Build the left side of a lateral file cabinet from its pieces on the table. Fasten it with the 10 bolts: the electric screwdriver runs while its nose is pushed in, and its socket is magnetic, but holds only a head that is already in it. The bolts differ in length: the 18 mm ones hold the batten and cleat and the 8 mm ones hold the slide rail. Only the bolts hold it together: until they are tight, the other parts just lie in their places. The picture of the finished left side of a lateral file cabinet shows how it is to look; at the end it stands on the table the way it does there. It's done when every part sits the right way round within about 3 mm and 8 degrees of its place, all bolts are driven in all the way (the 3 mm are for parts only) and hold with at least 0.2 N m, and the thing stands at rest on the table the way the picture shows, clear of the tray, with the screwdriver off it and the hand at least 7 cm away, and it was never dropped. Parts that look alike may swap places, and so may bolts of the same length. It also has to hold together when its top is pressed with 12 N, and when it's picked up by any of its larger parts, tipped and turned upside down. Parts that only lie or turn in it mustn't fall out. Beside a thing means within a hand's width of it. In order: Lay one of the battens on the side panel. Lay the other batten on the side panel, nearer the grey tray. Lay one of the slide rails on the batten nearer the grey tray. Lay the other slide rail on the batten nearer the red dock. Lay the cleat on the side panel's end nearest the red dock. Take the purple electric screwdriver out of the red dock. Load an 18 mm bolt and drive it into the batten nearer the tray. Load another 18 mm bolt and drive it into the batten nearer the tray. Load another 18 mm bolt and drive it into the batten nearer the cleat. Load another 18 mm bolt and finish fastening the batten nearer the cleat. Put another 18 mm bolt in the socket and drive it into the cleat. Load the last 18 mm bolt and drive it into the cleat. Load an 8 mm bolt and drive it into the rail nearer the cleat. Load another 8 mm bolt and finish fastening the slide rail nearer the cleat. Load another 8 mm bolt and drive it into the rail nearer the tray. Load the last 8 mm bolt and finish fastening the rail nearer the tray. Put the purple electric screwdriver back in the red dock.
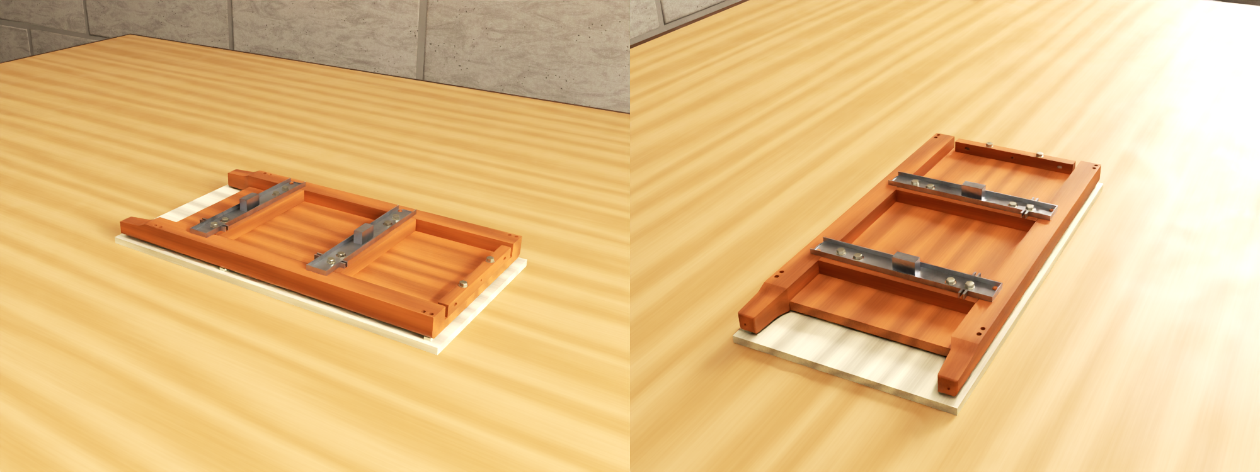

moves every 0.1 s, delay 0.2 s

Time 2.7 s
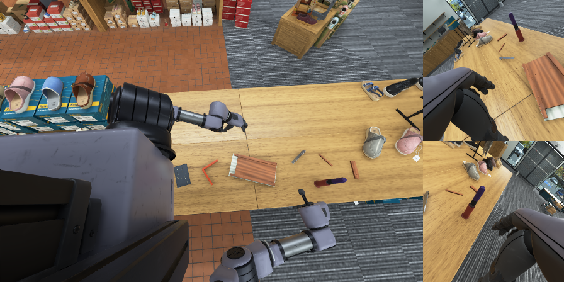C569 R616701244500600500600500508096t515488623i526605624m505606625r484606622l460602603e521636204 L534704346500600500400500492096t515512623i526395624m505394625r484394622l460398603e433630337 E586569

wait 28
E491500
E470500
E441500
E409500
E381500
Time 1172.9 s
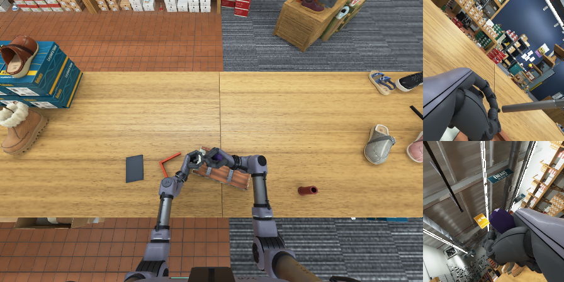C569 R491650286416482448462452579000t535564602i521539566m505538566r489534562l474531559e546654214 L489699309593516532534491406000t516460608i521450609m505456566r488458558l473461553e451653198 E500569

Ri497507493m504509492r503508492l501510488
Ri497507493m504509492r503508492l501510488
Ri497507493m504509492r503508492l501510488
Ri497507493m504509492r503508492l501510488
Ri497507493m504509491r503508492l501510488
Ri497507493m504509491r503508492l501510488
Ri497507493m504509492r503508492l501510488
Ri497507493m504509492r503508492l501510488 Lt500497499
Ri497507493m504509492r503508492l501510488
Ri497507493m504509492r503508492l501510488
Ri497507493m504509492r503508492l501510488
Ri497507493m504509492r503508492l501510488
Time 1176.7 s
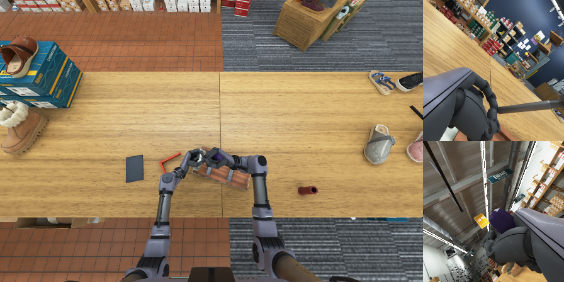C569 R491649286416482448462452579000t535564602i521539566m505538566r489534562l474531559e546654214 L490697309596522518521489403000t515459608i521450609m505456566r488458558l473461553e451653201 E500569

Ri497507493m504509492r503508492l501510488 L500500502495514504500t502497499
Ri497507493m504509492r503508492l501510488 L500500502496513504500
Ri497507493m504509492r503508491l501510488 L500500501496513504500
Ri497507493m504509491r503508491l501510488 L500499502495514504500
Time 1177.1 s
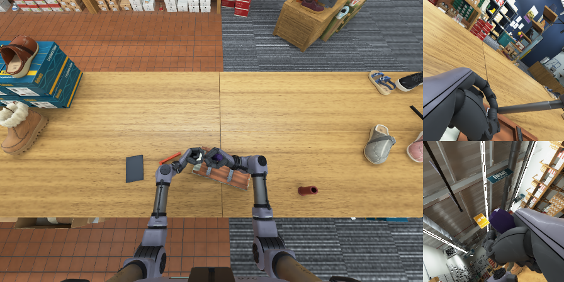C569 R491650286416482449462452579000t535564602i521539566m505538566r489534562l474531559e546654214 L491698309596528497501483402000t515460608i521450609m505456566r488458558l473461553e448654208 E500569

Ri497507493m504509491r503508491l501510488 L500499502495514504500
Ri497507493m504509492r503508492l501510488 L500499502496514504500
Ri497507493m504509492r503508492l501510488 L501499501496514504500
Ri497507493m504509492r503508492l501510488 L501499502496513504500
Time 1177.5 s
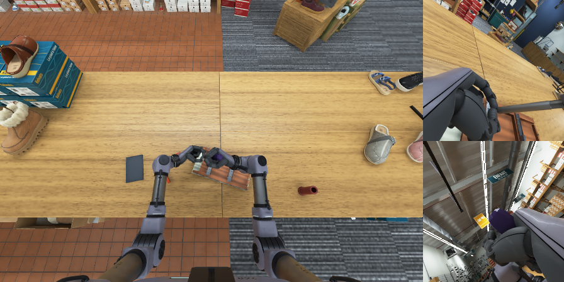C569 R491649286416482448462452579000t535564602i521539566m505538566r489534562l474531559e546654214 L490698308591532475483476405000t515459608i521450609m505456566r488458558l473461553e446654217 E500569

Ri497507493m504509492r503508492l501510488 L501499502496513504500
Ri497507493m504509492r503508492l501510488 L501499502496514504500
Ri497507493m504509492r503508492l501510488 L501500502495514505500
Ri497507493m504509492r503508492l501510488 L502500501495513505500
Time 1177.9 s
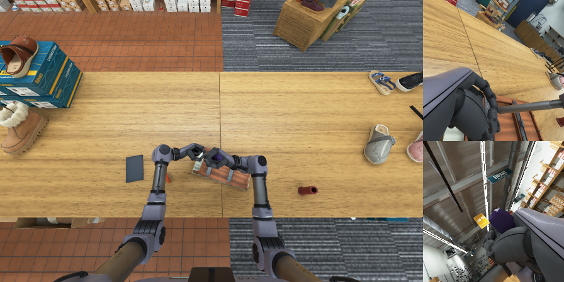C569 R491649286416482449462452579000t535564602i521539566m505538566r489534562l474531559e546654214 L490698308583535456466468411000t515459608i521450609m505456566r488458558l473461553e446653228 E500569

Ri497507492m504509491r503508492l501510488 L502500501496514504500
Ri497507492m504509491r503508492l501510488 L501500501496514504500
Ri497507493m504509491r503508492l501510488 L501499502496514504500
Ri497507493m504509492r503508492l501510488 L502499502496514504500
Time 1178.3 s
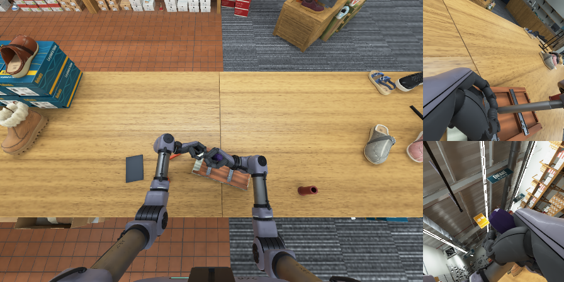C569 R488647281416482448461452579000t535564602i521539566m505538566r489534562l474531559e544651209 L488695303570536438451460422000t515459608i521450609m505456566r488458558l473461553e445647234 E500569

Ri497507493m504509492r503508492l501510488 L502500502496513504500
Ri497507493m504509492r503508492l501510488 L502500501496513505500
Ri497507493m504509492r503508492l501510488 L500500500497510504500
Ri497507493m504509492r503508492l501510488 L500501501
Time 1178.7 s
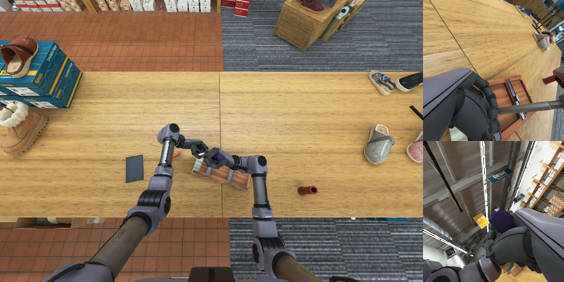C569 R491650286416482449462452579000t535564602i521539566m505538566r489534562l474531559e546654214 L490698308553535423439453436000t515459608i521450609m505456566r488458558l473461553e450644252 E500569

Ri497507493m504509492r503508492l501510488 L499503500
Ri497507493m504509492r503508492l501510488 L498505501
Ri497507493m504509491r503508492l501510488
Ri497507493m504509491r503508492l501510488 Lt500498499i500503499
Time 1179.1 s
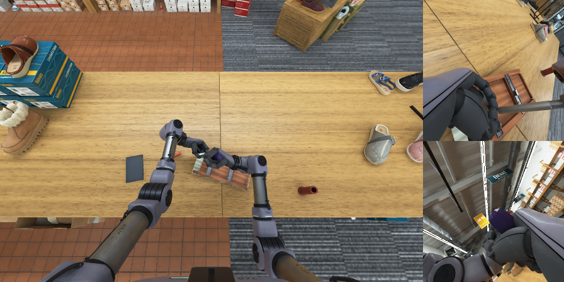C569 R491650286416482448462452579000t535564602i521539566m505538566r489534562l474531559e546654214 L490698308548535419437450441000t516459608i521450609m505456566r488458558l473461553e452640258 E500569

Ri497507493m504509492r503508492l501510488 L500500500
Ri497507493m504509492r503508492l501510488
Ri497507493m504509492r503508492l501510488 Lt500497499
Ri497507493m504509492r503508492l501510488
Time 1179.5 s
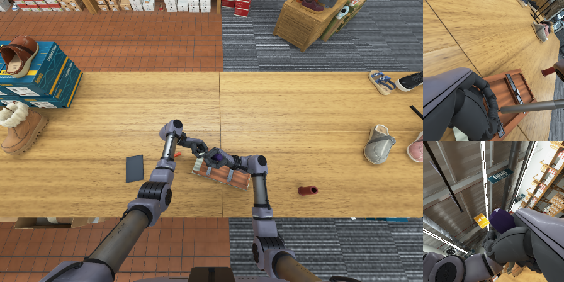C569 R491649286416482448462452579000t535564602i521539566m505538566r489534562l474531559e546654214 L490699308548535419437450441000t516459608i521451609m505456566r488458558l473461553e452640258 E500569

Ri497507493m504509492r503508492l501510488
Ri497507493m504509492r503508492l501510488
Ri497507493m504509492r503508492l501510488
Ri497507493m504509491r503508492l501510488
Ri497507493m504509491r503508492l501510488
Ri497507493m504509491r503508492l501510488
Ri497507493m504509492r503508492l501510488
Ri497507493m504509492r503508492l501510488
Ri497507492m504509492r503508492l501510488
Ri497507492m504509492r503508492l501510488
Ri497507493m504509492r503509492l501510488
Ri497507493m504509492r503509492l501510488
Ri497507493m504509492r503508492l501510488
Ri497507493m504509492r503508492l501510488
Ri497507493m504509492r503508492l501510488
Ri497507493m504509492r503508492l501510488
Ri497507493m504509491r503508492l501510488
Ri497507493m504509491r503508492l501510488
Ri497507493m504509491r503508492l501510488
Ri497507493m504509492r503508492l501510488
Ri497507493m504509492r503508492l501510488
Ri497507493m504509492r503508492l501510488
Ri497507493m504509492r503508492l501510488
Ri497507493m504509492r503508492l501510488
Ri497507493m504509492r503508492l501510488
Ri497507493m504509491r503508492l501510488
Ri497507493m504509491r503508492l501510488
Ri497507493m504509491r503508492l501510488
Ri497507493m504509492r503508492l501510488
Ri497507493m504509492r503508491l501510488
Ri497507493m504509492r503508491l501510488
Ri497507493m504509492r503508491l501510488
Ri497507493m504509492r503508492l501510488
Ri497507493m504509492r503508492l501510488
Ri497507493m504509492r503508492l501510488
Ri497507493m504509492r503508492l501510488
Ri497507493m504509492r503508492l501510488
Ri497507493m504509492r503508492l501510488
Ri497507493m504509491r503508492l501510488
Ri497507493m504509491r503508492l501510488
Ri497507493m504509491r503508492l501510488
Ri497507493m504509492r503508492l501510488
Ri497507493m504509492r503508492l501510488
Ri497507493m504509492r503508492l501510488
Ri497507493m504509492r503508492l501510488
Ri497507493m504509492r503508492l501510488
Ri497507493m504509492r503508492l501510488
Ri497507493m504509492r503508492l501510488
Ri497507493m504509492r503508492l501510488
Ri497507493m504509492r503508492l501510488
Ri497507493m504509492r503508492l501510488
Ri497507493m504509491r503508492l501510488
Ri497507493m504509491r503508492l501510488
Ri497507493m504509491r503508492l501510488
Ri497507493m504509492r503508492l501510488
Ri497507493m504509492r503508492l501510488
Ri497507493m504509492r503508492l501510488
Ri497507493m504509492r503508492l501510488
Ri497507493m504509492r503509492l501510488
Ri497507493m504509492r503509492l501510488 Lt500498499i500501499r500500501l500500501
Ri497507493m504509492r503508492l501510488 Lt500502500i500496500m500500504r500501504l500501503
Ri497507493m504509492r503508492l501510488 Lt500507500i501491500m500501507r500502507l500502506
Ri497507493m504509491r503508492l501510488 Lt500508501i501490501m500501507r500501507l500501506
Ri497507493m504509491r503508492l501510488 Lm500500505
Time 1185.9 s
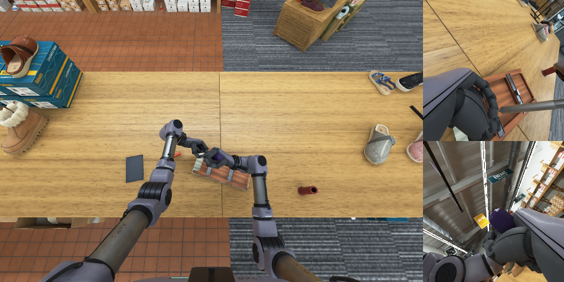C569 R491649286416482448462452579000t535564602i521539566m505538566r489534562l474531559e546654214 L490699308548535419437450441000t516459608i521450609m505456567r488459559l473461554e452640258 E500569

Ri497507493m504509491r503508492l501510488
Ri497507493m504509492r503508492l501510488 Lt500501500i500499500
Ri497507493m504509492r503508492l501510488
R502501500499500498500i497507493m504509492r503508492l501510488
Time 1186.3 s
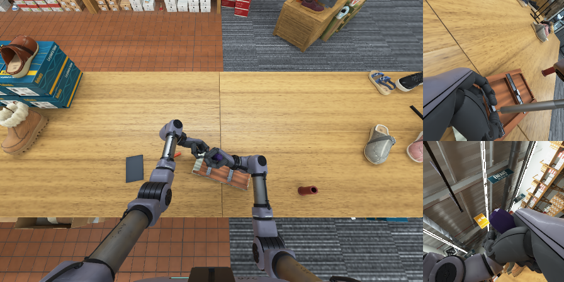C569 R491650286416482448462452579000t535564602i521539566m505538566r489534562l474531559e546654214 L490699308548535419437450441003t515467609i522441610m505457574r489460566l473462560e452640258 E500569

R505503501498501496500i497507493m504509492r503508492l501510488
R505506508495501493500i497507493m504509492r503508492l501510488
R502510519492501490500i497507493m504509492r503508492l501510488
R498513529490502489500i497507493m504509491r503508492l501510488 L500500498498500501500
R495514534489502488500i497507493m504509491r503508492l501510488 L499500494495500504500
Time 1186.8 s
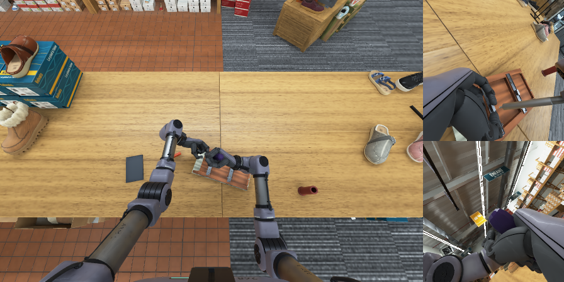C569 R489649282415484449459458581000t535564602i521539566m505538566r489534562l474531559e546651209 L487696303548535420437450440003t515467609i522440610m505457574r489460566l473462560e449637253 E500569

R494517534489502487500i497507493m504509491r503508492l501510488 L499500486492500507500
R494518531491501488500i497507493m504509492r503508491l501510488 L499500478490500509500
R495517524493501491500i497507493m504509492r503508491l501510488 L500500472488500510500
R497514514497501495500i497507493m504509492r503508492l501510488 L501500473488500510500
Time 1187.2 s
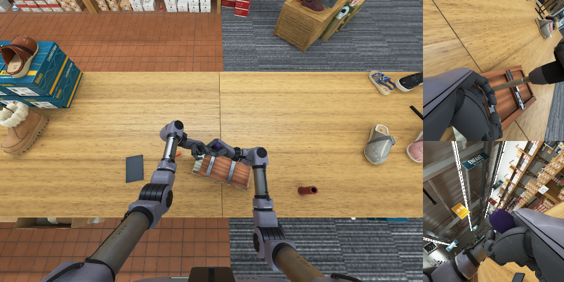C569 R491658301412490454456479588000t535564602i521539566m505538566r489534562l474531559e547653223 L489699305546532417440443444003t515467609i522440610m505457574r489460566l473462560e453641256 E500569

R499510506i497507493m504509492r503508492l501510488 L500500479489501509500
R500506503i497507493m504509492r503508492l501510488 L499500486492501506500
R500502502500501499500i497507493m504509492r503508492l501510488 L500499495496500503500
Ri497507493m504509492r503508492l501510488 L500500499498500502500
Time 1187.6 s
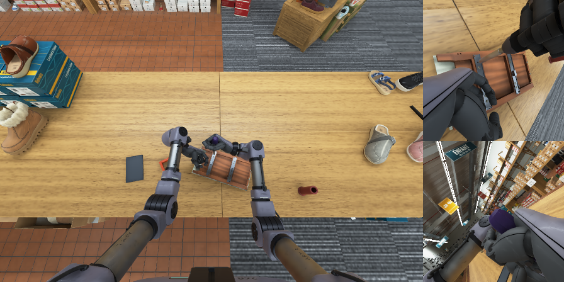C569 R489665308411494455456488589000t535564602i521539566m505538566r489534562l474531559e547652230 L489699293542525413450426455003t515467609i522440610m505457574r489460566l473462560e457645248 E500569

Ri497507493m504509492r503508492l501510488
Ri497507493m504509491r503508492l501510488 L500500500
Ri497507493m504509491r503508492l501510488
Ri497507493m504509491r503508492l501510488
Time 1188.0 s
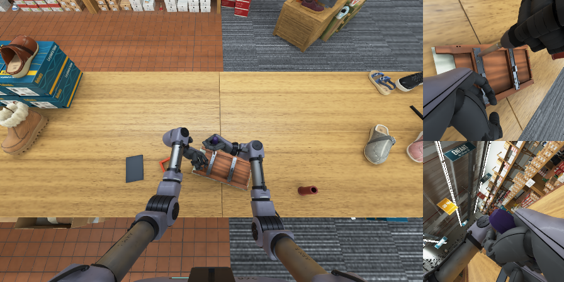C569 R489665309411494456456489589000t535564602i521539566m505538566r489534562l474531559e547652230 L489698292541522412453422458003t515467609i522440610m505457574r489460566l473462560e458645248 E500569

Ri497507493m504509492r503508492l501510488
Ri497507493m504509492r503508492l501510488
Ri497507493m504509492r503508492l501510488
R500500500i497507493m504509492r503508492l501510488
Ri497507493m504509492r503508492l501510488
Ri497507492m504509492r503508492l501510488
Ri497507492m504509492r503508492l501510488
Ri497507493m504509492r503508492l501510488
Ri497507493m504509492r503508492l501510488
Ri497507493m504509492r503508492l501510488
Ri497507493m504509491r503508492l501510488
Ri497507493m504509491r503508492l501510488
Ri497507493m504509492r503508492l501510488
Ri497507493m504509492r503508492l501510488
Ri497507493m504509492r503508492l501510488
Ri497507493m504509492r503508492l501510488
Ri497507493m504509492r503508492l501510488
Ri497507493m504509492r503508492l501510488
Ri497507493m504509492r503508492l501510488
Ri497507493m504509491r503508492l501510488
Ri497507493m504509491r503508492l501510488
R500500500i497507493m504509491r503508492l501510488
R500503501i497507493m504509492r503508492l501510488
R500506501i497507493m504509492r503508492l501510488
Ri497507493m504509492r503508492l501510488
R500502500i497507493m504509492r503508492l501510488
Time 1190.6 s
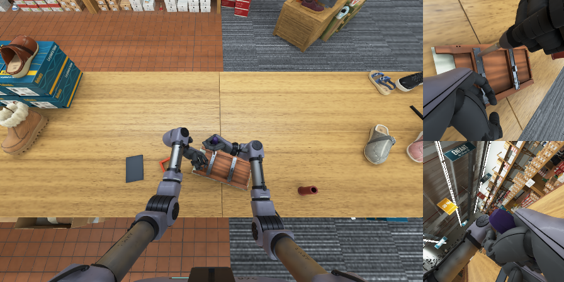C569 R489666309411494456456489589000t535564602i521539566m505538566r489534562l474531559e547652230 L489699292541522412453422458003t515467609i522440610m505457574r489460566l473462560e458645248 E500569

Ri497507493m504509492r503508492l501510488
Ri497507493m504509492r503508492l501510488
Ri497507493m504509492r503508492l501510488
Ri497507493m504509492r503508492l501510488
Ri497507493m504509492r503509492l501510488
Ri497507493m504509491r503509492l501510488
Ri497507493m504509491r503508492l501510488
R500501500i497507493m504509491r503508492l501510488
R500504500i497507493m504509492r503508492l501510488
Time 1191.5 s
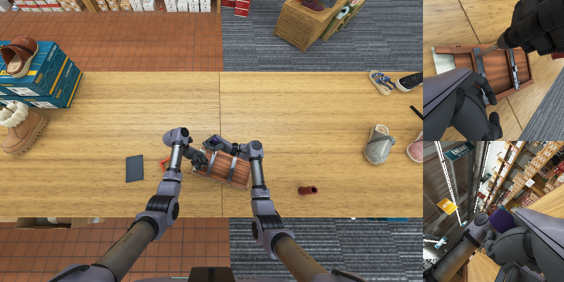C569 R489667309411494456456489589000t535564602i521539566m505538566r489534562l474531559e547652231 L489699292541522412453422458003t515467609i522440610m505457574r489460566l473462560e458645248 E500569

R501506501i497507493m504509492r503508492l501510488
R501506500i497507493m504509492r503508492l501510488
Ri497507493m504509492r503508492l501510488
R501504500i497507493m504509492r503508492l501510488
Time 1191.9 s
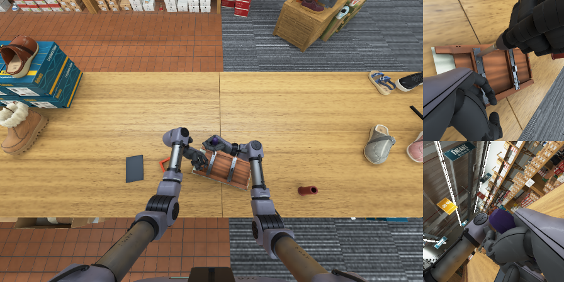C569 R489668309411494456456489589000t535564602i521539566m505538566r489534562l474531559e547651231 L489699292541522412453422458003t515467609i522440610m505457574r489460566l473462560e458645248 E500569

R501505500i497507493m504509492r503508492l501510488
Ri497507493m504509491r503508492l501510488
Ri497507493m504509491r503508492l501510488
Ri497507493m504509491r503508492l501510488
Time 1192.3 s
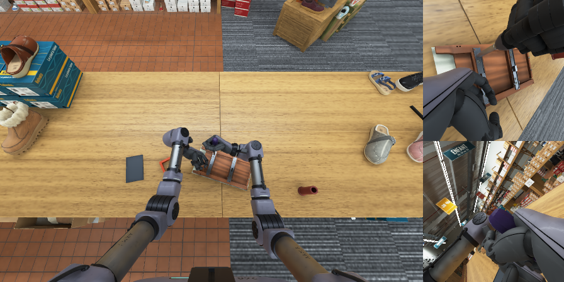C569 R489669309410494456457489589000t535564602i521539566m505538566r489534562l474531559e547651231 L489699292541522412453422458003t515467609i522440610m505457574r489460566l473462560e458645248 E500569

Ri497507493m504509492r503508492l501510488
R502505500i497507493m504509492r503508491l501510488
Ri497507493m504509492r503508491l501510488
Ri497507493m504509492r503508491l501510488
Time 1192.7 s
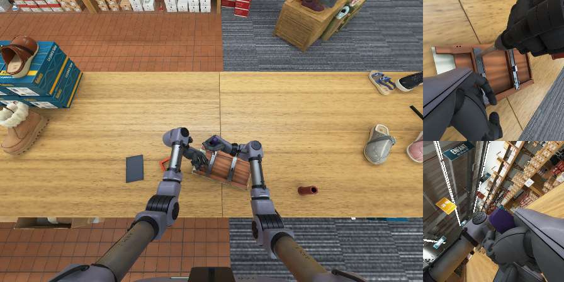C569 R489669309410494456457489589000t535564602i521539566m505538566r489534562l474531559e547651231 L489699292541523412453422458003t515467609i522440610m505457574r489460566l473462560e458645248 E500569

Ri497507493m504509492r503508492l501510488
R502504499i497507493m504509492r503508492l501510488
Ri497507493m504509492r503508492l501510488
Ri497507493m504509492r503508492l501510488
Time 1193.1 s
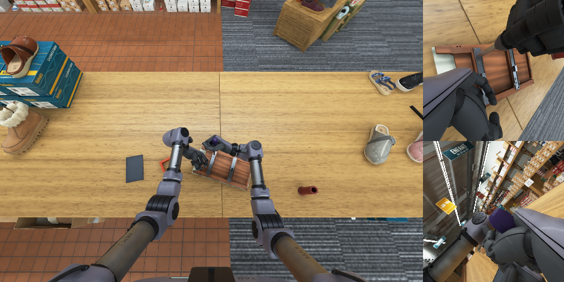C569 R489669309410494456457489589000t535564602i521539566m505538566r489534562l474531559e547651231 L489699292541523412453422458003t515467609i522440610m505457574r489460566l473462560e458645248 E500569

R502505500i497507493m504509492r503508492l501510488
Ri497507493m504509492r503508492l501510488
Ri497507493m504509491r503508492l501510488
Ri497507493m504509491r503508492l501510488
